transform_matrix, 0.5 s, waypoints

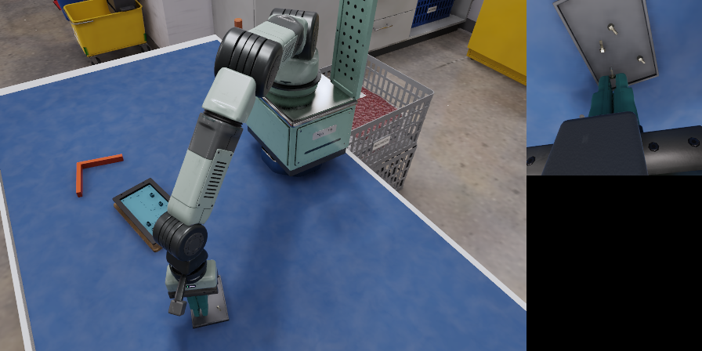R 465 346 798, -1 10 -99, -90 44 6, 6. Camera 574 795 1602, -37 -62 -69, -86 51 0
matrix: -0.439 -0.898 -0.014 0.465 -0.894 0.436 0.102 0.346 -0.086 0.057 -0.995 0.798; gripper: 0.006

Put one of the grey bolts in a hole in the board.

matrix: -0.383 -0.847 -0.370 0.516 -0.857 0.177 0.483 0.160 -0.344 0.502 -0.794 0.840; gripper: 0.003
